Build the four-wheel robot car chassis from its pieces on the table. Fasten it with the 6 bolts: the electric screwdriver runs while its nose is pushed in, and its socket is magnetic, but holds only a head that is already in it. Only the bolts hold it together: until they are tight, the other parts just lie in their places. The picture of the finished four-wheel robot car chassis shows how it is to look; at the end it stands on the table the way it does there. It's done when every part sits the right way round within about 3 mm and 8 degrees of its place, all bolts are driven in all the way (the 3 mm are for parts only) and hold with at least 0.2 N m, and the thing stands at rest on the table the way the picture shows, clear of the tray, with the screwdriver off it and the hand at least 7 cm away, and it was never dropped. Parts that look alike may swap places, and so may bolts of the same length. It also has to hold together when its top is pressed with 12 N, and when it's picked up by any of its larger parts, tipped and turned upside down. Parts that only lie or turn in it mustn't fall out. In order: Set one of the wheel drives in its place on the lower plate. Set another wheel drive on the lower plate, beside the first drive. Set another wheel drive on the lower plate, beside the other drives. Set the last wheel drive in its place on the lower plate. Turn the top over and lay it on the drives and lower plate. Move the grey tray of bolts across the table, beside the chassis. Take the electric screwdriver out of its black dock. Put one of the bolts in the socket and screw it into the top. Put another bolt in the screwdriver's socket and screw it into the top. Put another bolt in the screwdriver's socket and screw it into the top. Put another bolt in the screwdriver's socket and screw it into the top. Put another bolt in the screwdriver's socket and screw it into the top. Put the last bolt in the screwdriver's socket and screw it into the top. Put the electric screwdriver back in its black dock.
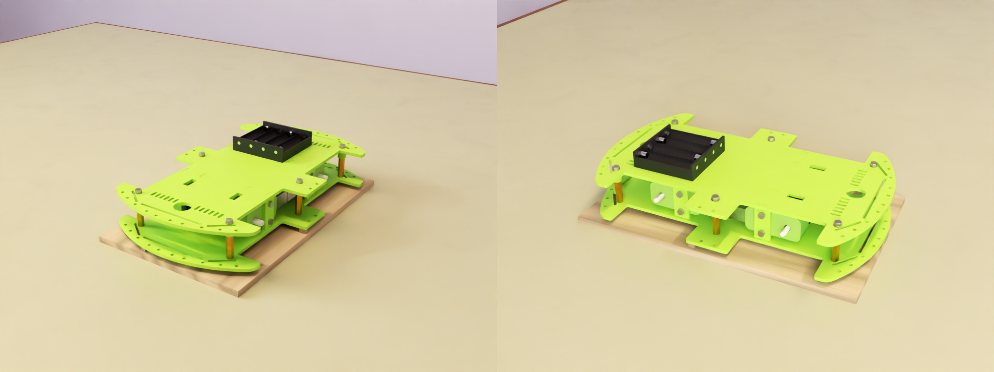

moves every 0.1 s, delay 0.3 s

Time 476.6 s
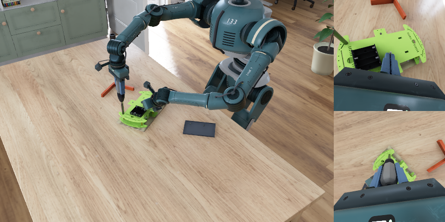C538 R449709558499600498447501585033e486644623 L477739571461569561584500554002e568689514

R500506501
hold
hold
R501506501
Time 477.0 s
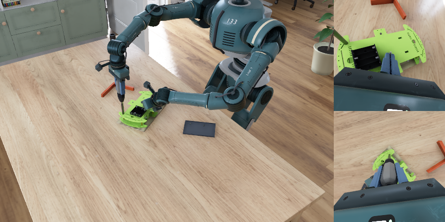C538 R449709558499600498446501584033e486644623 L477739571461569561584500554002e568689514

hold
hold
R500507501
hold
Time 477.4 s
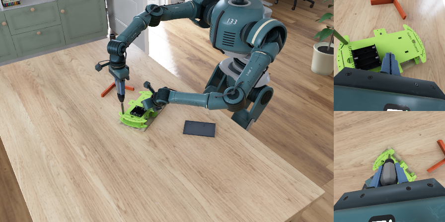C538 R449709558499600499447501585033e486645623 L477739571461569561584500554002e568689514

hold
hold
hold
hold
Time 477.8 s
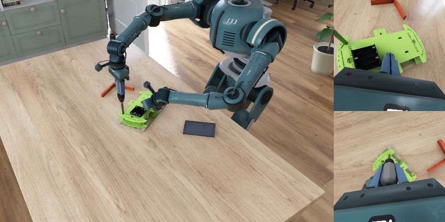C538 R449709558499600498447501585033e486645623 L477739571461569561584500554002e568689514

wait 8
R501505501
R500502501
R500497501
R500490501
R503481502500501499500
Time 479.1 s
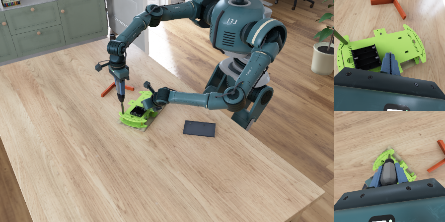C538 R449709558499600499447501585033e486645623 L477739571461569561584500554002e568689514

R510472503499504498500 L501502499
R519474502496507497500 L502498498
R532482503493512494500e488476532 L505490497500500500500
R543490505491516492500 L511484493502500501500
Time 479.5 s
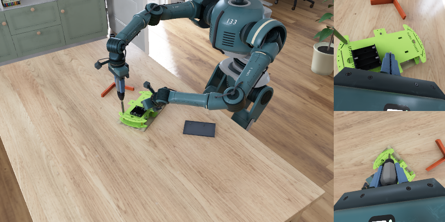C538 R450705559500600499447501585033e486642624 L477739571461569561584500554002e568689514

R549494506490517490500 L522486487504500502500
R551495505490517489500 L531491480506500504500
R552495504491517488500 L537495475507500505500
R553495505492518487500e496491527 L540496473508500505500
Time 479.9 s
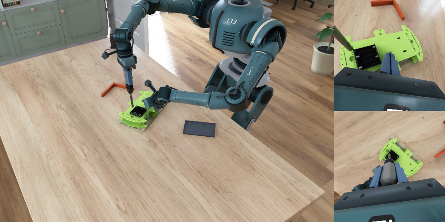C538 R462697560506599489462512592033e482633636 L479735569461568562584500554002e571688511

R554495505492518486500 L541497474508500504500
R552496504492517486500 L541498473508501504500
R545498501493514487500 L539498473507501505500
R534502499496510490500 L534499476506500505500
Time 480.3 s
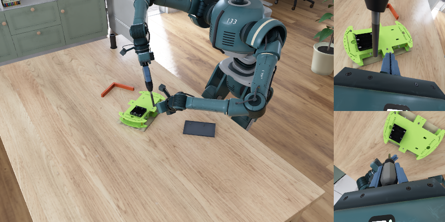C538 R484695561517595473490529595033e479629650 L494733559456560567584500554002e589690503

R520505498498505495500 L525500483505500503500
R509505497499502498500 L515500490
R502503498 L506500495
L502500499501500500500
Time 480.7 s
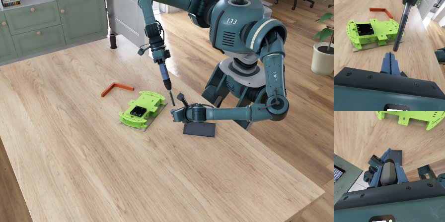C538 R503695562525588459515538591033e479627656 L510732548453549573584500554002e609690499

hold
hold
hold
hold
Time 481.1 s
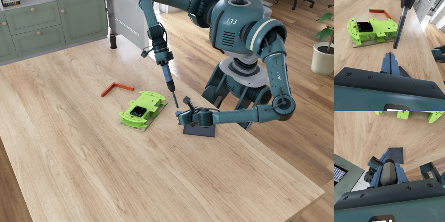C538 R505696561526587458518538591033e478627655 L514731545452547575584500554002e613690499

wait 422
L502496501499500500500
L505492501499500499500
L504492501
L501493502
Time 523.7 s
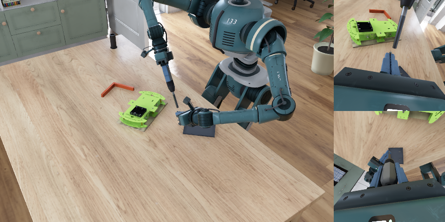C538 R505697561526587458518538591033e478627655 L514732545452546575584499554002e613690499

L498495502
L498496502
L499497502
L499498503
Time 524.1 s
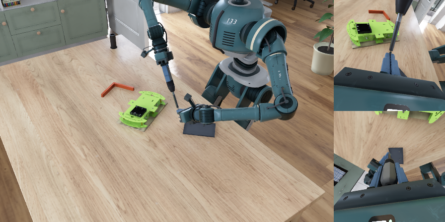C538 R505697561526587458518538591033e478627655 L515728546453547574584499554002e614688498

L498499503
L499500503500500500500
L500499501495500497500
L501498500490501493500
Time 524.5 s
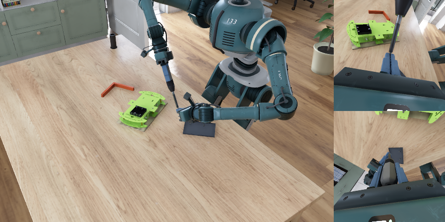C538 R505696561526587458518538591033e478627655 L515728546453548574584499554002e614688498

L501497500488501492500
R501500499498498501500 L501497500488500492500
R501501499495487506500 L500497500492500495500
R501501499491473513500 L500497501497500498500
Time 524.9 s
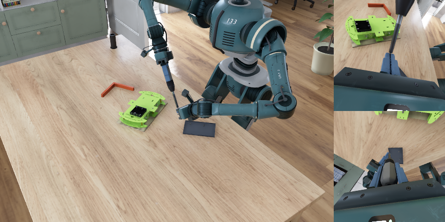C538 R505696561526587459517538591033e479627655 L515728546457558569584499554002e612685497

R501501499488465516500 L499498502
R501501500488463517500 L499498502
R501501500488463517500e498509501
R501501500487463518500 L499498502e498498499
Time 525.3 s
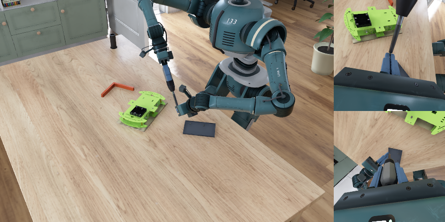C538 R505696561526587458488546588033e478629656 L515727546461568562584499554002e609681495

R501501499487463518500
R500501499488464517500 L498498502
R500501499491471514500
R500501499493480510500 L499499501
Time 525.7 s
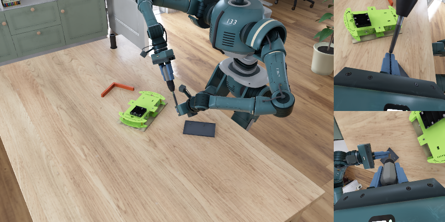C538 R505696562526587457436549559033e477633657 L515727546461568562584499554002e609681495

R501500499496490505500 L500500500
hold
hold
hold
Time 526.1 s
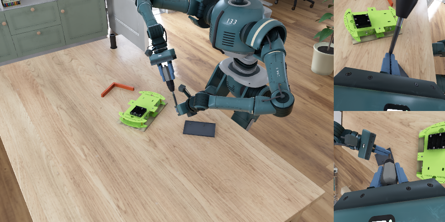C538 R505697562527586457412539525033e476637657 L515727547460567563584499554002e609681495

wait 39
L500500501500500500514
L500500501500500500508
hold
hold
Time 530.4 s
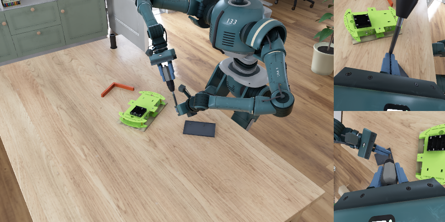C538 R505696562526587458411539524033e476637657 L514727547460567563584499554002e609681495

hold
R499497501 L503500497501499499500
R498494503 L507500493502497496500
R497490507501501500500 L511501493503492489500
R495489512504503500500 L514502495505486482500
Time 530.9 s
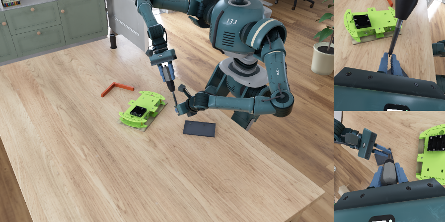C538 R505697561526587457411539524033e476637657 L514727547460567563584499554010e608681495

R492493520509510501500 L516504498506481477500
R490499526514516502500 L516506502507478474500
R487502532519521503500 L516508504507475472500
R486504536521525504500 L515508504506475473500
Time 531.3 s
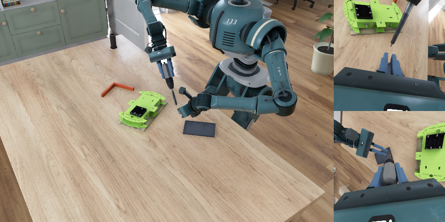C538 R504693564526588459412538527033e476635660 L519728544464570561576484563010e611679494

R487505538520526506500e509475503 L515507503505474473500
R488506536518525507500 L515507504504474473500
R490508530514520506500 L515506504503473474500
R493511522510515505500 L515507504503472475500
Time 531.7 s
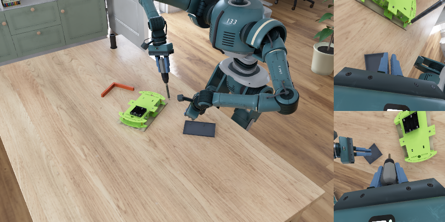C538 R499694577512597477423524560032e478627662 L525731545472577557538455581010e612676493

R496511512506508503500 L514506503502472475500
R499509505 L514506503501471476500e495495499
R500505501500501500500 L514506503499471476500
L515506503499470476500
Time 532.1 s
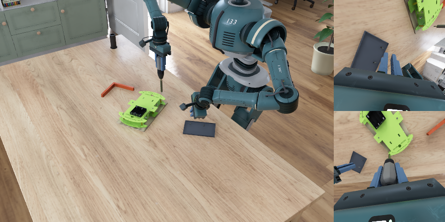C538 R495698590500600496444503583032e481620662 L532733547482584551485446583010e611675493

R500499500500500500500 L515506504498470477500
L515506503497469478500
L515506503496470479500
L515507503496471480500
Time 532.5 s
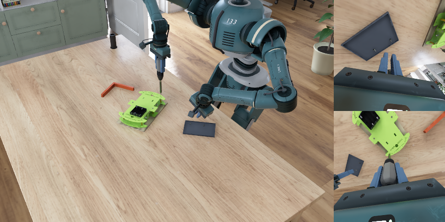C538 R495701592499600498447501585032e481621662 L538736548492589545435461566010e609673492

L512512503496476484500
L509516503497483489500
L505516501498491494500
L501513499
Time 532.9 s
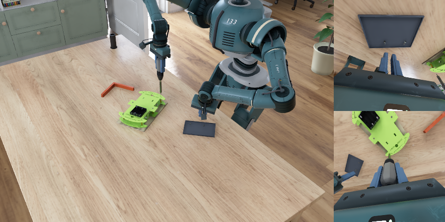C538 R495701592499600499446501584032e481621662 L544739550502592538406489531010e608674493

L500508499
L500503500500500500500
hold
hold
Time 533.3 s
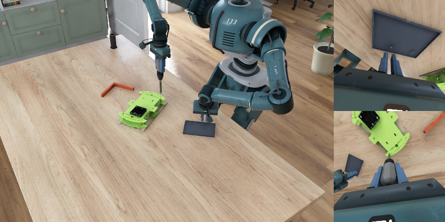C538 R495701592499600499446501584032e481621662 L546745550506593535401500515010e607677494

hold
hold
hold
hold
hold
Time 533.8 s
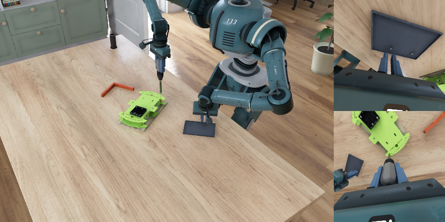C538 R495701592499600499446501584032e481621662 L546746550506593535401500515010e607677494

hold
hold
hold
hold
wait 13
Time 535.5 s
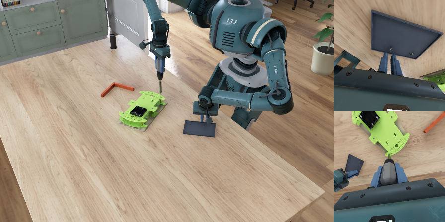C538 R495701592499600499446501584032e481621662 L546746550506593535401500515010e607677494

hold
hold
hold
hold
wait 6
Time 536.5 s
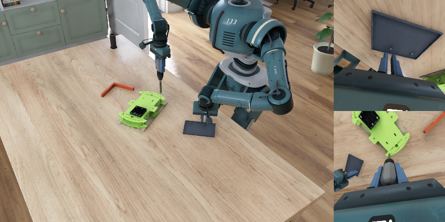C538 R495701592499600499446501584032e481621662 L546746550506593535401500515010e607677494

hold
hold
hold
hold
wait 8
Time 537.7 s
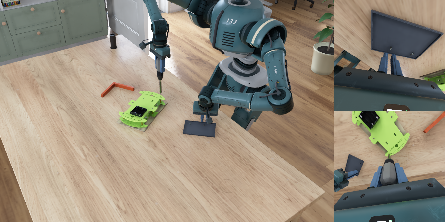C538 R495701592499600499446501584032e481621662 L546746550506593535401500515010e607677494

hold
hold
hold
hold
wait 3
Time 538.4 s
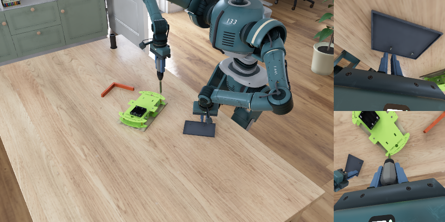C538 R495701592499600499446501584032e481621662 L546746550506593535401500515010e607677494

hold
hold
hold
hold
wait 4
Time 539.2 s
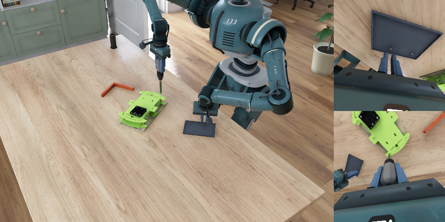C538 R495701592499600499446501584032e481621662 L546746550506593535401500515010e607677494

hold
hold
hold
hold
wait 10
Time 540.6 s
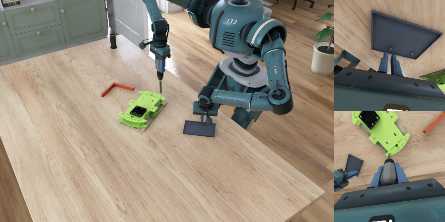C538 R495701592499600499446501584032e481621662 L546746550506593535401500515010e607677494

hold
hold
hold
hold
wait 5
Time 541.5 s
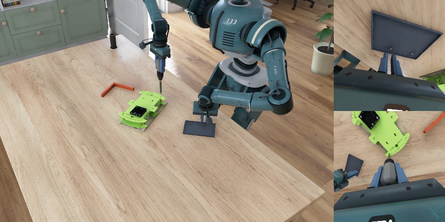C538 R495701592499600499446501584032e481621662 L546746550506593535401500515010e607677494

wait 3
R500505500
R499511500 L500502500
R499512500 L500504499
R499508500 L500506499
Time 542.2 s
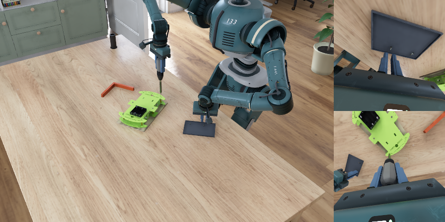C538 R495701592499600499446501584032e481621662 L546746550506593535401500515010e607677494

R500505500 L500508500
L500508501
R501502501 L500507500
R501502501 L500505500
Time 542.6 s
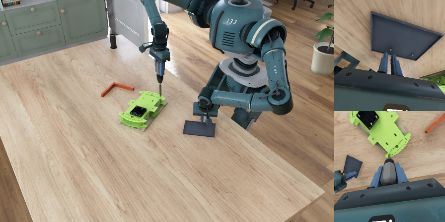C538 R494705592499600499446501584032e480623661 L546747550506593535401500515010e607677494

L500503500
R500500500 L500502500
hold
R500499500501500500500
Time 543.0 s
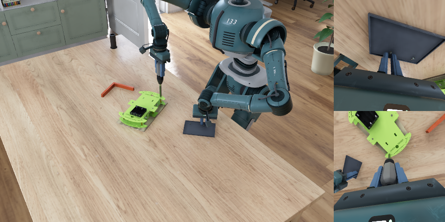C538 R494707592499600498447501584032e479624660 L546750550506593536401500515010e606679494

L500501500500500500490
hold
hold
hold
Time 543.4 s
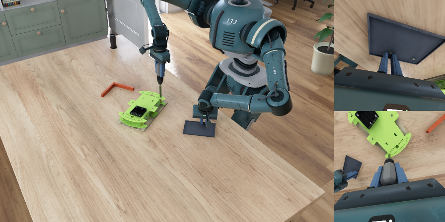C538 R494707592499600499447501584032e479624660 L546751550506593535401500515010e606679494

hold
hold
hold
hold
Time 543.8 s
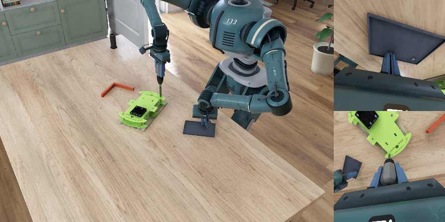C538 R494707592499600499446501584032e479624660 L546751550506593536401500515002e606679494

hold
hold
hold
hold
hold
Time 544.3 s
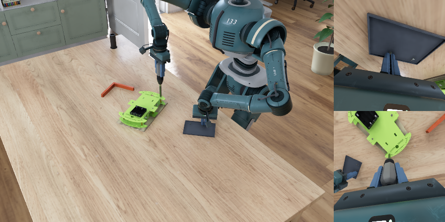C538 R494707592499600499447501584032e479624660 L546751550506593536401500515002e606679494

hold
hold
hold
hold
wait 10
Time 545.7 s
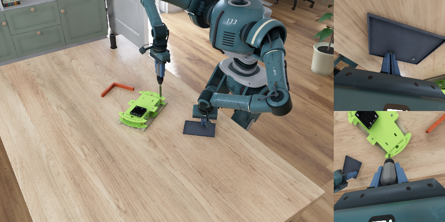C538 R494707592499600499447501584032e479624660 L546751550506593536401500515002e606679494

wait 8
R500500500 L500499500
R500503500 L501493499
R500505501 L501483499e502490496
R500506501 L500470498500501501500
R500507501 L497462499500504502500
L489467501502510506500
